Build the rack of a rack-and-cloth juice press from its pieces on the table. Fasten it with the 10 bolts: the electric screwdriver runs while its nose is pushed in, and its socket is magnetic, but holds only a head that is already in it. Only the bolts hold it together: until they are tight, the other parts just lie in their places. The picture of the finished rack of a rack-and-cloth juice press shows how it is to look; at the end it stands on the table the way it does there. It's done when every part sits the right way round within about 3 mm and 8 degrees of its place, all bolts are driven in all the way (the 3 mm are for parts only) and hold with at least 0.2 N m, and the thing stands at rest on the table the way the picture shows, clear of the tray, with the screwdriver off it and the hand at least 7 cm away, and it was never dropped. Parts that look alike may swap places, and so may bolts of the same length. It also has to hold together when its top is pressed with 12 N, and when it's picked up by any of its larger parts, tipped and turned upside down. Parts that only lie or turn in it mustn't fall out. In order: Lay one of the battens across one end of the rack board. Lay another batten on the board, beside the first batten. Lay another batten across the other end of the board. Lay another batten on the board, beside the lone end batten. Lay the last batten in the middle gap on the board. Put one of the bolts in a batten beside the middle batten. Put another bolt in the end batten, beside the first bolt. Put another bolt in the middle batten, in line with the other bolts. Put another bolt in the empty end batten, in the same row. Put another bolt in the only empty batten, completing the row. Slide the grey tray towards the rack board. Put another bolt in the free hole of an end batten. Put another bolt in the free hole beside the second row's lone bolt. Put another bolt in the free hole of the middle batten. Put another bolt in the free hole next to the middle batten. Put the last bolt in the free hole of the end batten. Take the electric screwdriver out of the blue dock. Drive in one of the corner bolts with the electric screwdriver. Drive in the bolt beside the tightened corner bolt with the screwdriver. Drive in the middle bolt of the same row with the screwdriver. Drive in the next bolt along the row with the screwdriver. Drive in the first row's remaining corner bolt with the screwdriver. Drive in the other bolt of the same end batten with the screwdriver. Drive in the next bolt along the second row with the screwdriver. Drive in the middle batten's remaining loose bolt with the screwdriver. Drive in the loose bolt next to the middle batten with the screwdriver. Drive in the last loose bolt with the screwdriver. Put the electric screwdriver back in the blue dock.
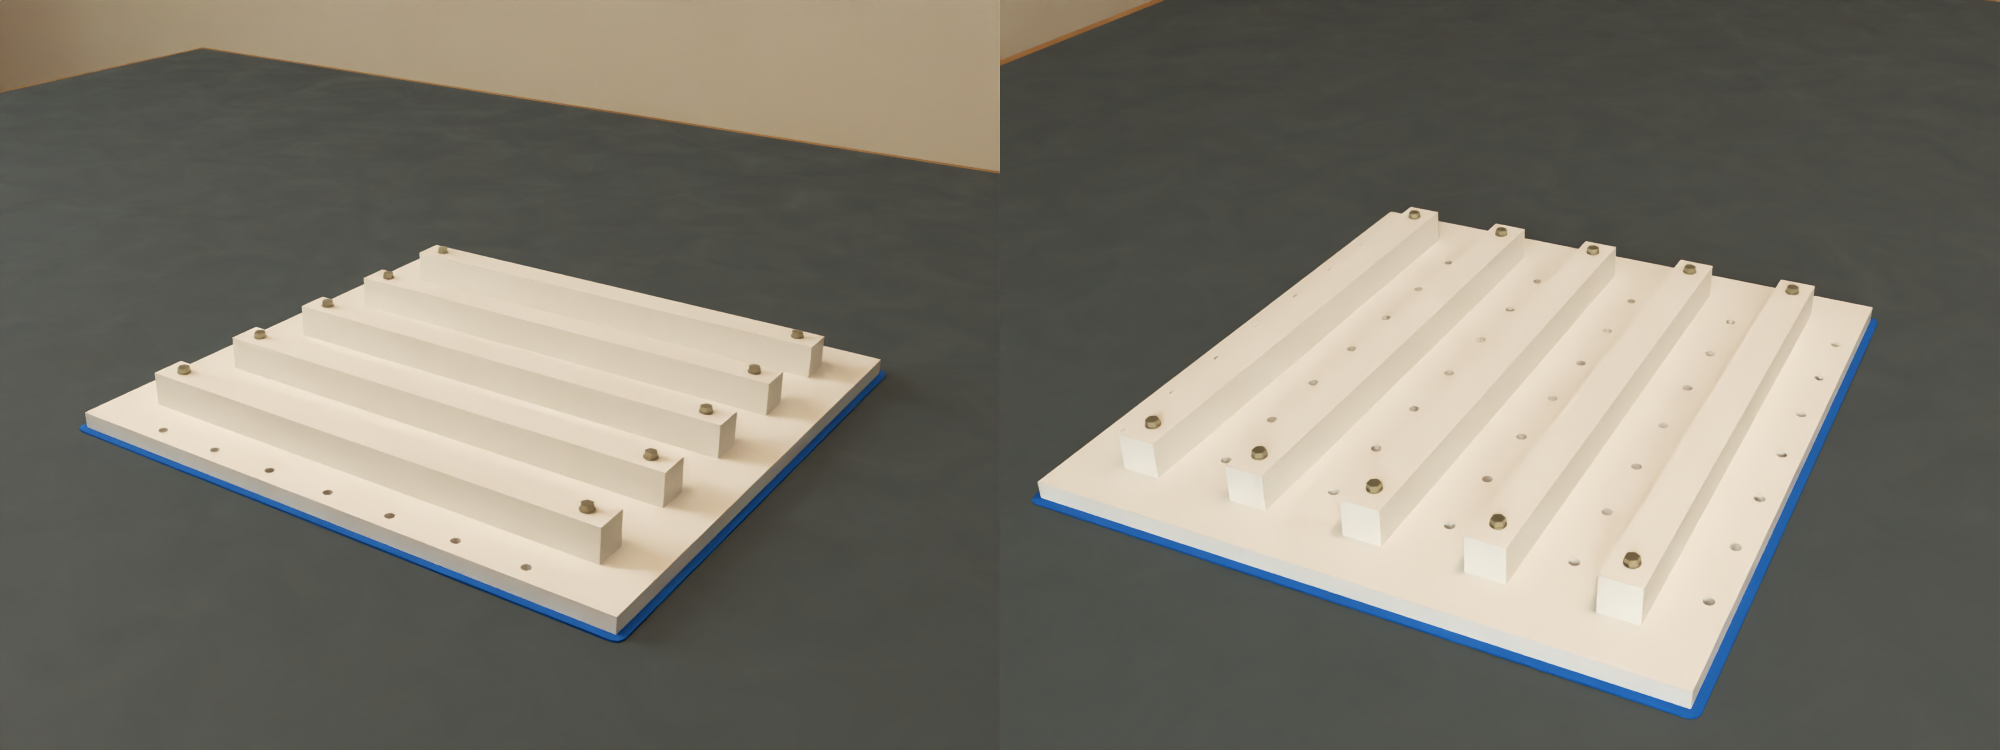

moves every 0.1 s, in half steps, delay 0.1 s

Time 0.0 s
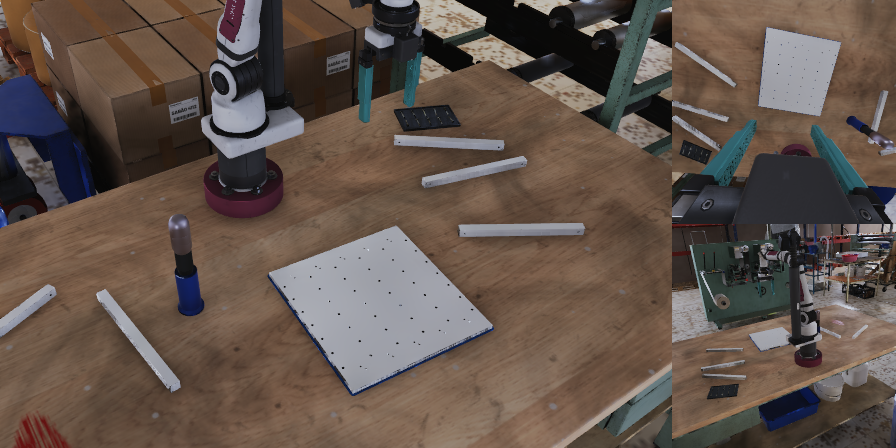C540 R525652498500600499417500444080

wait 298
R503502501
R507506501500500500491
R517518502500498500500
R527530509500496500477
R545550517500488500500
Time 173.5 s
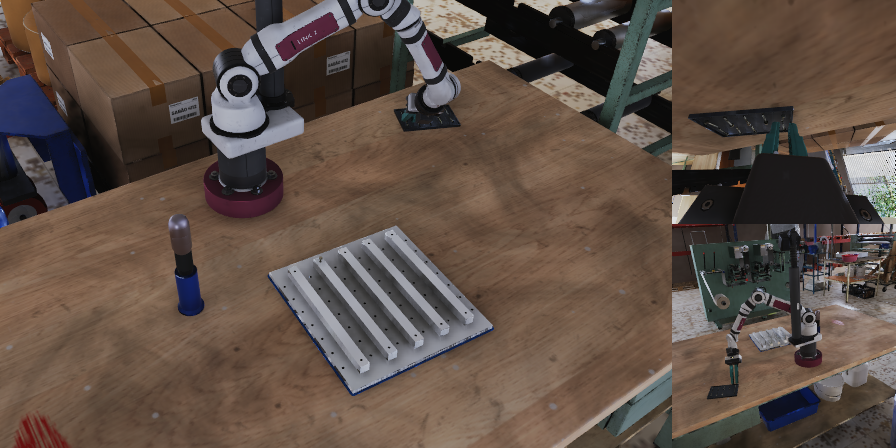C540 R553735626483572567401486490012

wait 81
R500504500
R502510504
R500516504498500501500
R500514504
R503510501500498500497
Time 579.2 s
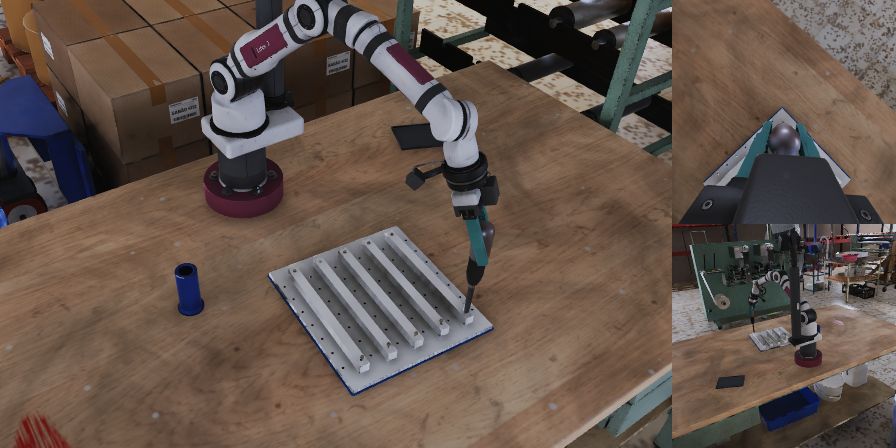C540 R568698463533594489467500405034

R500508500
hold
hold
hold
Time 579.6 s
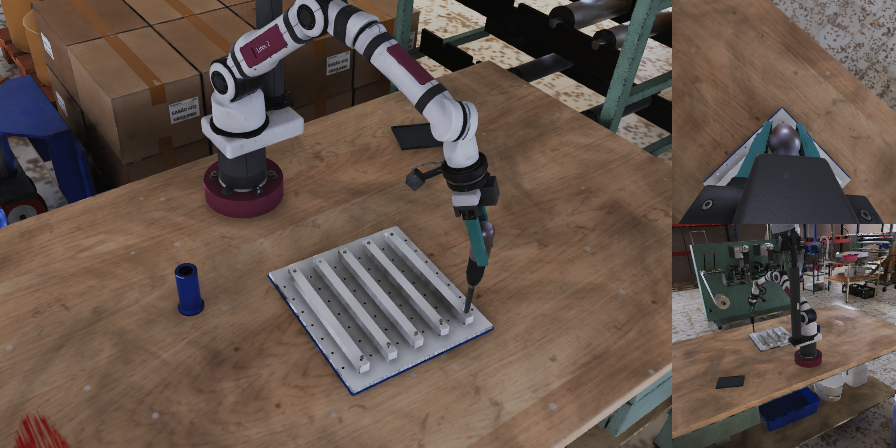C540 R568698463532594489467500405034

R500508500
hold
hold
hold
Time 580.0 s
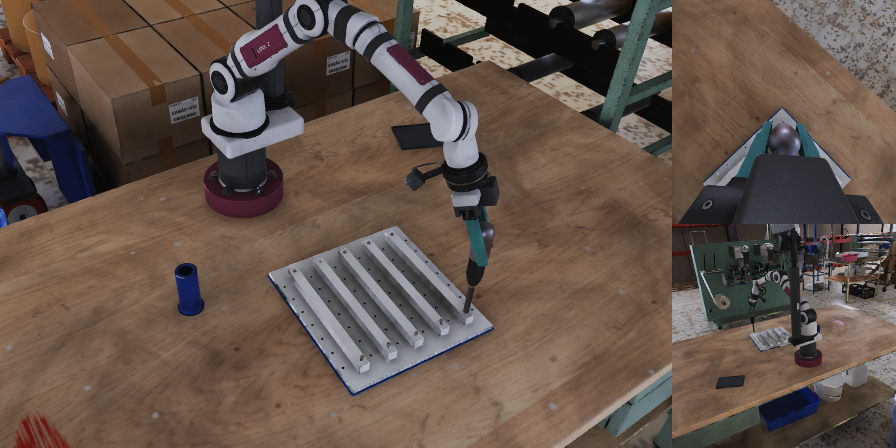C540 R568698463532594489467500405034

R500508500
hold
hold
hold
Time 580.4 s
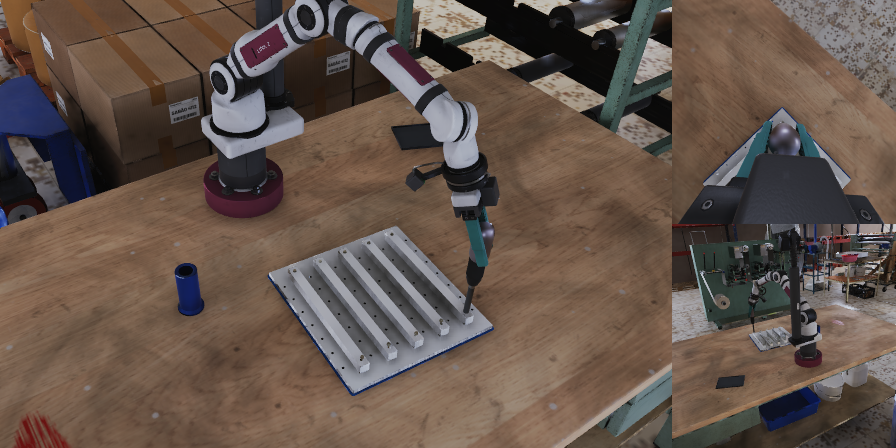C540 R568699463532594489467500405034

R500508500
hold
hold
hold
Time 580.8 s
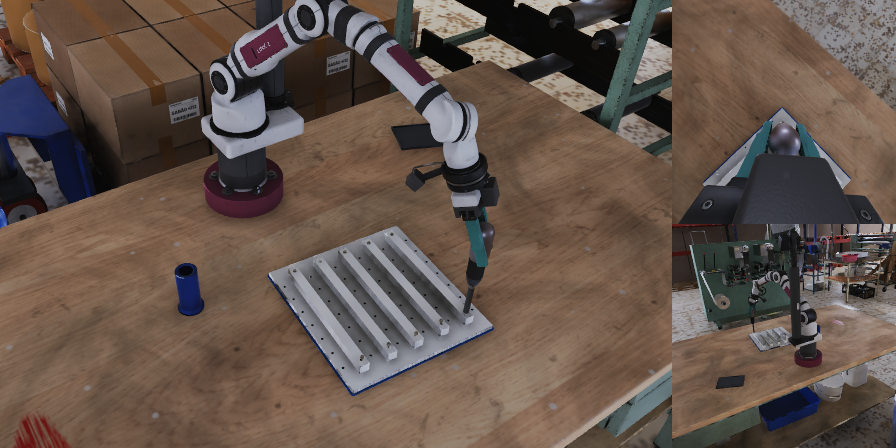C540 R568699463532594489467500405034

R500508500
hold
hold
hold
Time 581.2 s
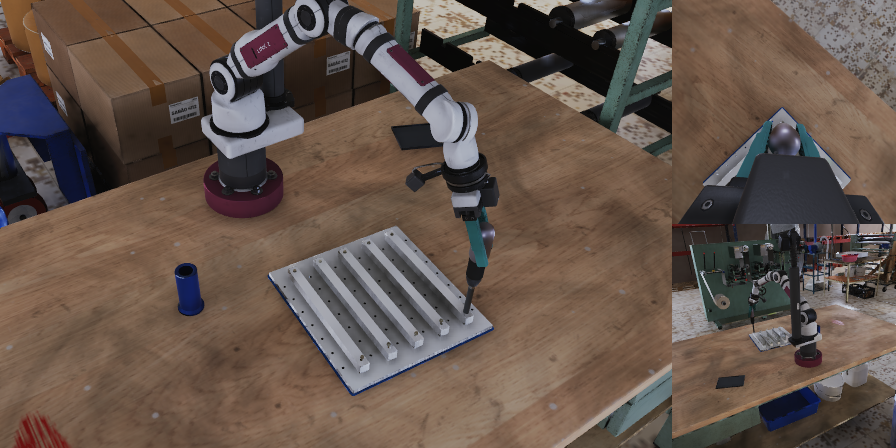C540 R568699463532594489467500405034

R500508500
hold
hold
hold
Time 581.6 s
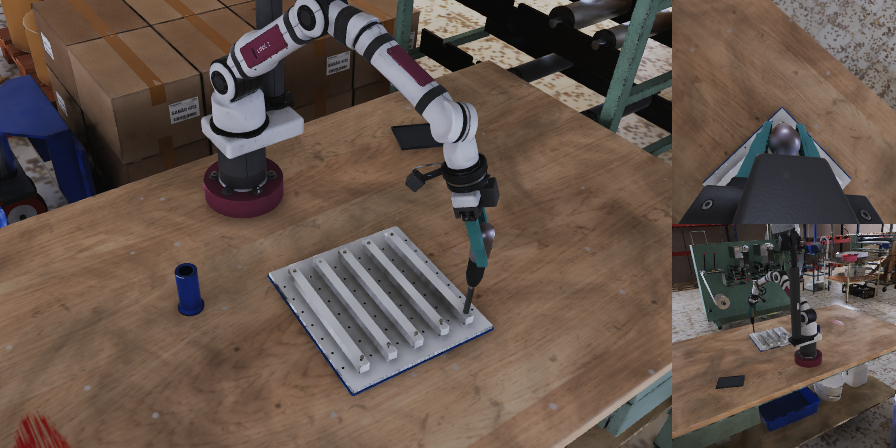C540 R568699463532594489467500405034

R498508501
hold
R500508500
hold
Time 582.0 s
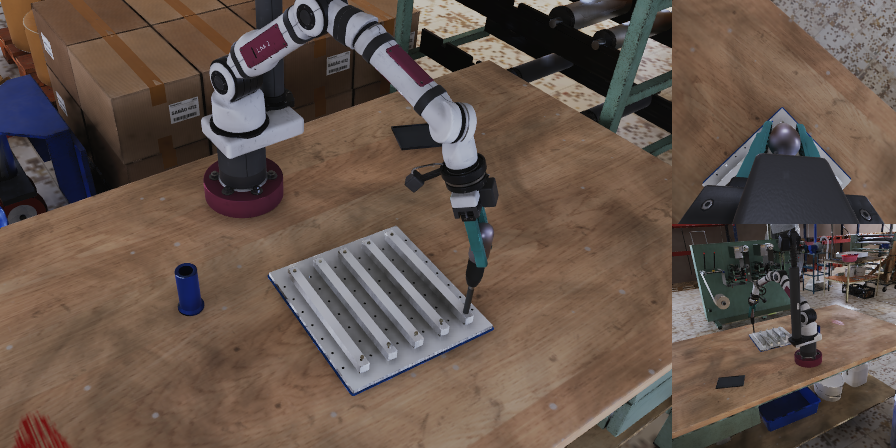C540 R568699463533594489467500405034

hold
hold
hold
R500508500
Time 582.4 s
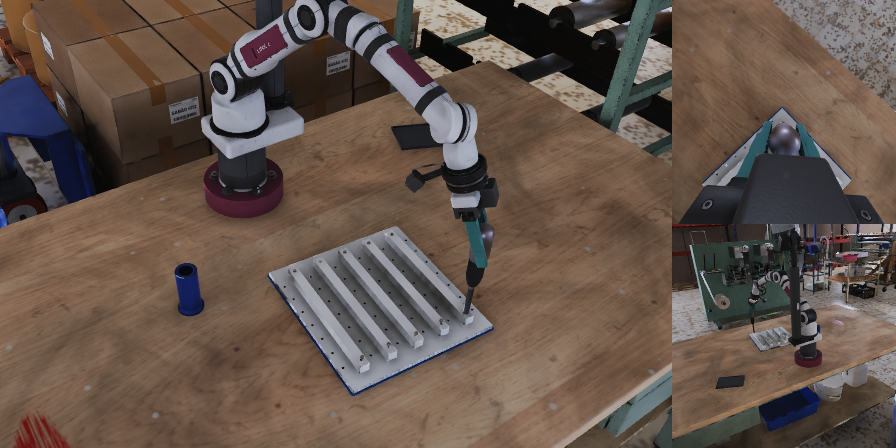C540 R568699463533594489467500405034

hold
R500508500
hold
hold
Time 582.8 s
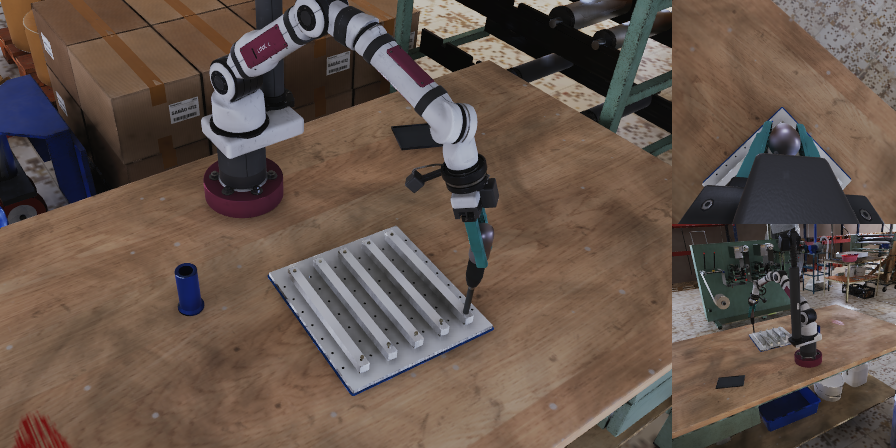C540 R568699463533594489467500405034

hold
hold
R500508500
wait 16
R500506500
R500504500
R500496500
R500484500
R494470497
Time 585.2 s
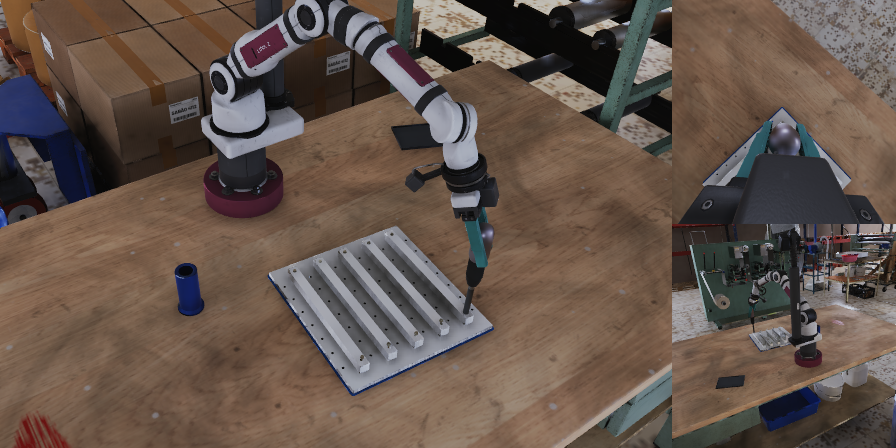C540 R568699463533594489467500405034

R482454491
R467460483
R452478473
R450494472
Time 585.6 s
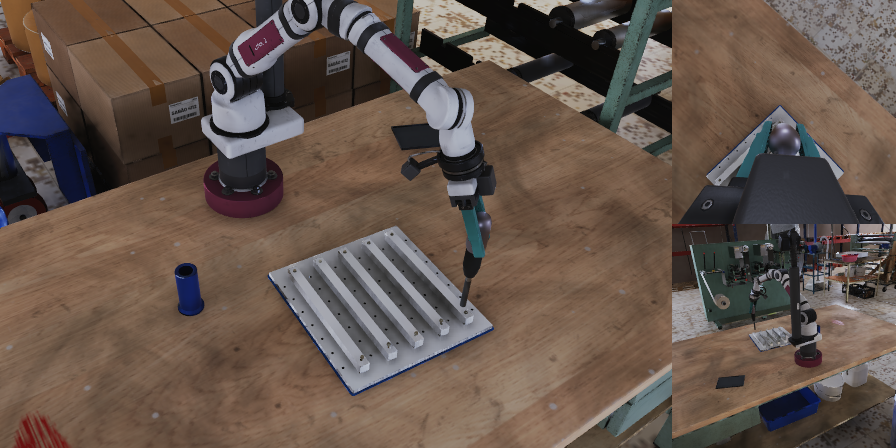C540 R565692462532594489467500406034

R459500478
R475500486
R489500492
R495500496
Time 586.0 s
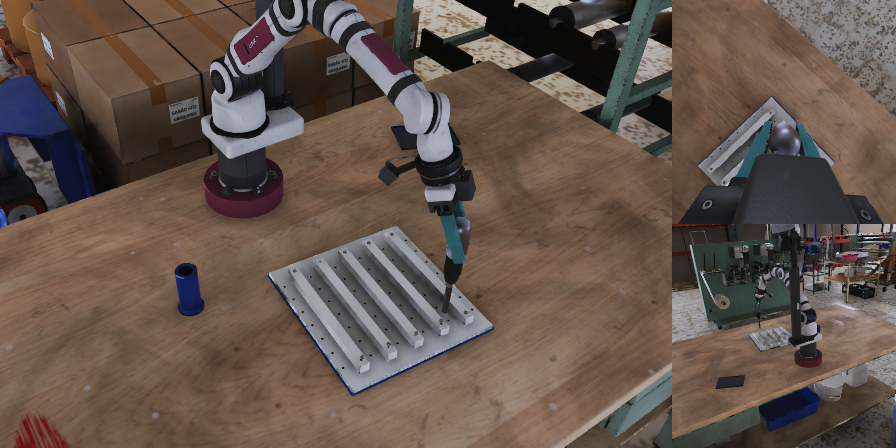C540 R556691457533594489467500405034

hold
hold
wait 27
R500502500
R500510500
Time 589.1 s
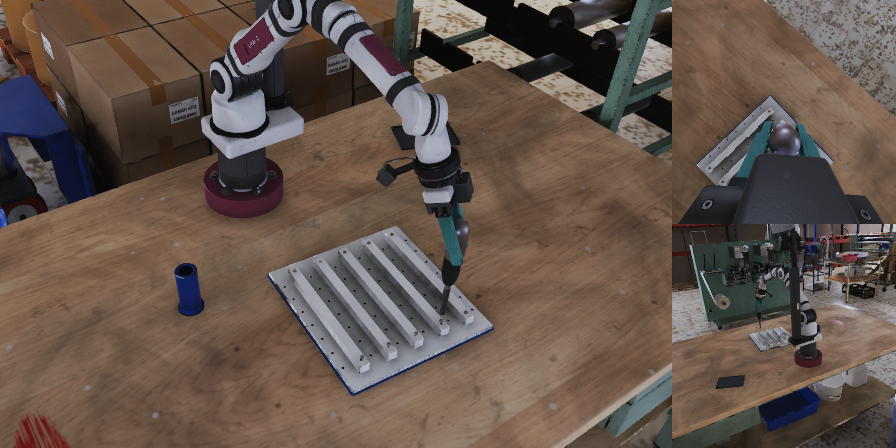C540 R556692456532594489467500405034

R501514502
R501514502
R498512501
R498510501
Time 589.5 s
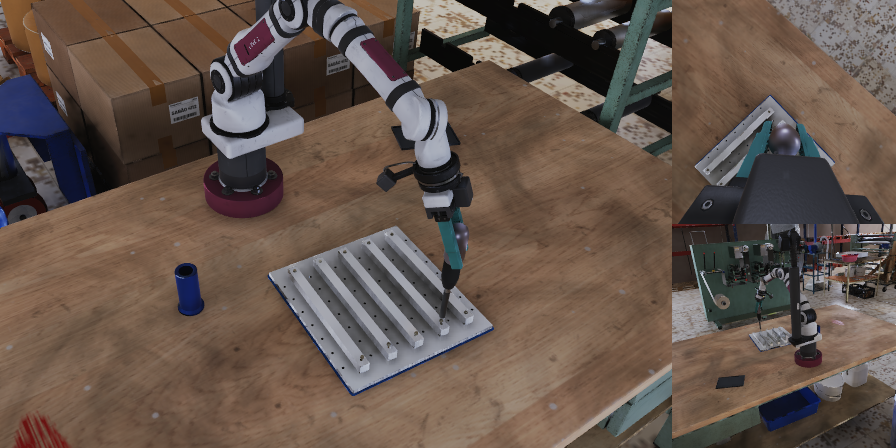C540 R556694457532594489467500405034

R500508500
R500506500
hold
hold
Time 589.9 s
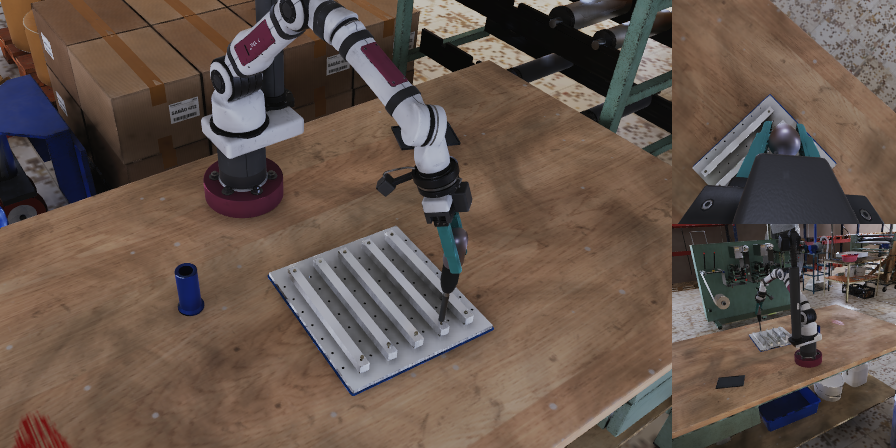C540 R556696457532594489467500405034

hold
hold
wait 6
R502498499
R502500499
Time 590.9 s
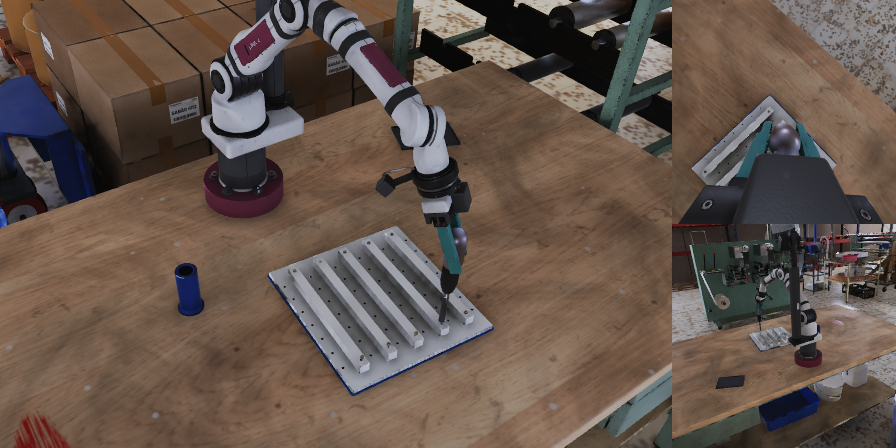C540 R556696457533594488467500405034

R500504500
R500506500
R500506500
R500508500
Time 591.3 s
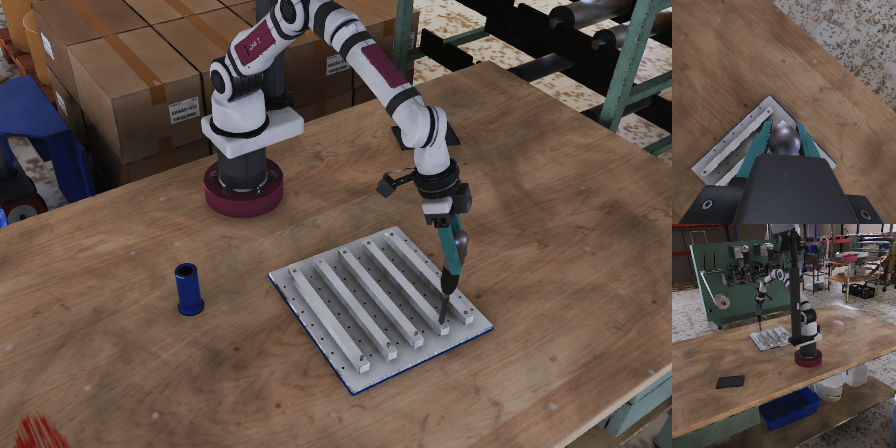C540 R556697456532594489467500405034

R500508500
R500510500
R500510500
hold
